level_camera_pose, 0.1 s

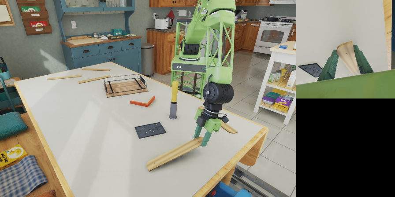R 230 552 627, -20 98 -8, 38 0 -92, 44. Base. Camera 600, 0 47 89, 100 1 0
R557638407480598492538500408044 B500500500

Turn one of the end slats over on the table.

R558643407492600497538500408035
